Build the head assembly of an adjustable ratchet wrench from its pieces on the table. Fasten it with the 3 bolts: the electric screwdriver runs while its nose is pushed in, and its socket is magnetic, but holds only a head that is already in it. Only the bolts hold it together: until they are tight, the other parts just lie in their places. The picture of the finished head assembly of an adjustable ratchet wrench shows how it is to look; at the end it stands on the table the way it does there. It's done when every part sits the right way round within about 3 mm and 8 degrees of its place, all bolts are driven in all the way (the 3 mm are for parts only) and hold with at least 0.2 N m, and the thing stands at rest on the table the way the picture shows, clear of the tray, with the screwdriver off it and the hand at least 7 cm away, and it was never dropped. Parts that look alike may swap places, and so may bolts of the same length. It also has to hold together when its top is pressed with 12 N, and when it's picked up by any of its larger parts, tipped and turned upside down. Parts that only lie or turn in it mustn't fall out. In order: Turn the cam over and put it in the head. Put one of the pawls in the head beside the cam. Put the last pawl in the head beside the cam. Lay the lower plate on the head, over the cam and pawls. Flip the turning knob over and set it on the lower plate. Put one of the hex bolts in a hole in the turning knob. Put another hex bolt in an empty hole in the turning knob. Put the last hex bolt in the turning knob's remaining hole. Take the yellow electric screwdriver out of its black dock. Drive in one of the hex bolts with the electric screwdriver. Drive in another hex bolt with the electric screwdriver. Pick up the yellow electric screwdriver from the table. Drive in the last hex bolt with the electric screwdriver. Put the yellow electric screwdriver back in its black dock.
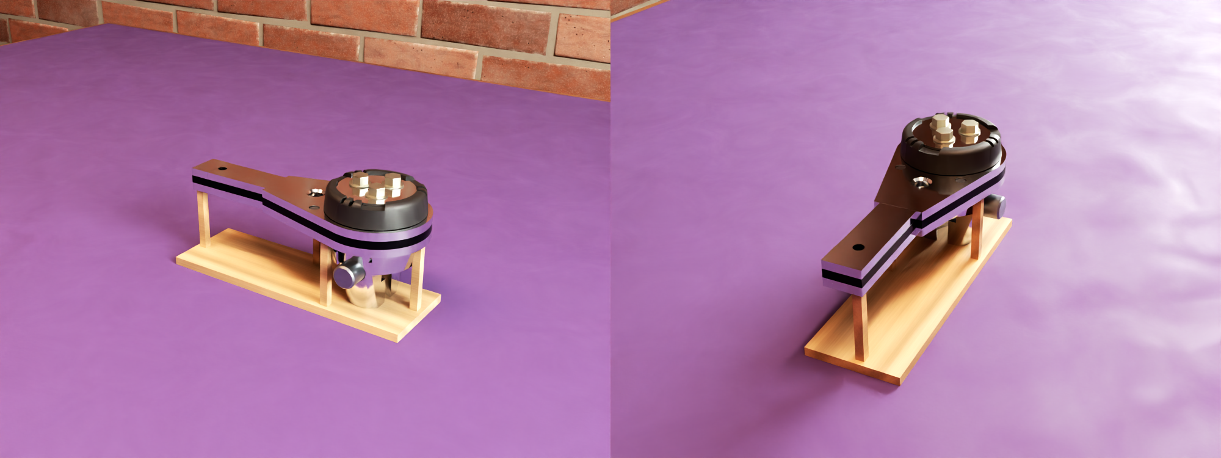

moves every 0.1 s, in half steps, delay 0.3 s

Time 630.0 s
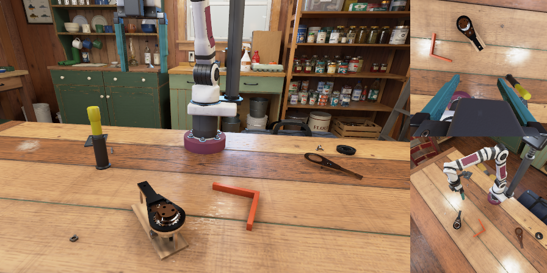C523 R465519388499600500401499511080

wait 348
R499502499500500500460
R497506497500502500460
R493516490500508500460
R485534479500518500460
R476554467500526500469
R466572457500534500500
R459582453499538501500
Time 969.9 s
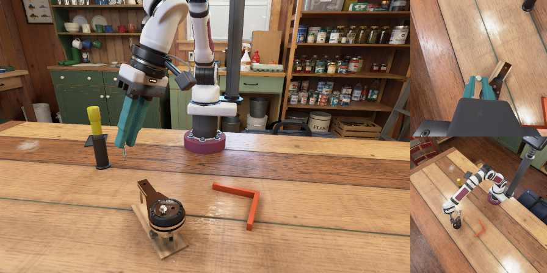C523 R463550353464593495549524584013

R541524487511478509500
R535526490511478509500
R531526492511478509500
R525526492513478510500
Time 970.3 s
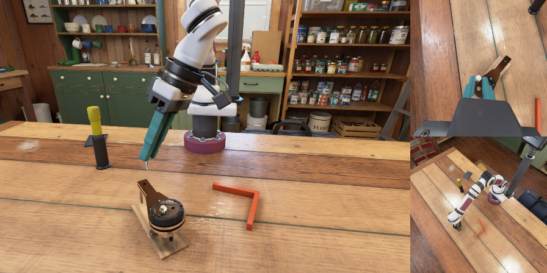C523 R474554349458591497533519593013

R523528494513478510500
R518528496510478510500
R516526496510478510500
R513526496510480510500
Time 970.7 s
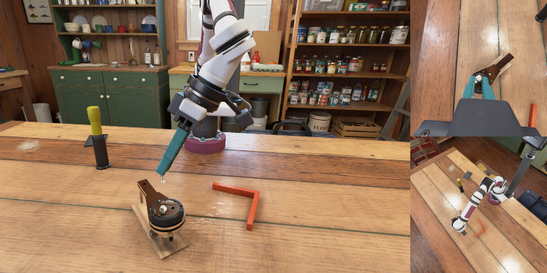C523 R481560347452588497516512598013

R510524496510482510500
R507518499507486507500
R506512500504492504500
R503518500501496501500
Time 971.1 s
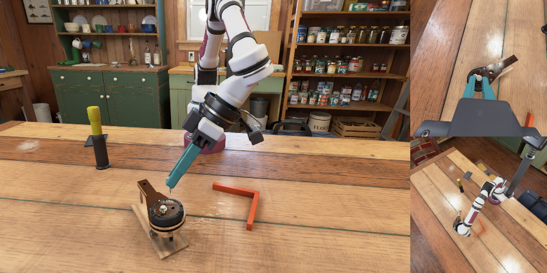C523 R484565346446584496500505600013

R500526500
R499520501
R500508500500500500500
hold
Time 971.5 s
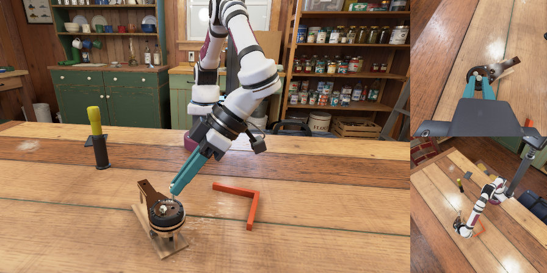C523 R485569345443582495493500600013

hold
hold
hold
hold
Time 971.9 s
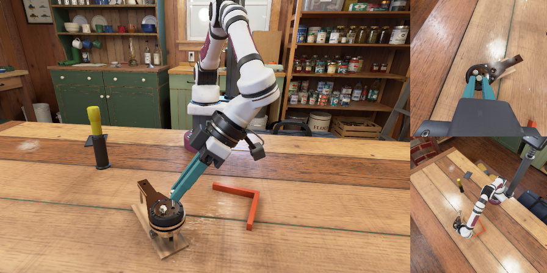C523 R485572345443582495493500600013

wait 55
R499502501
R497504503
R496508501503500500500
R497508500
R499508501
R500506500
R500506500
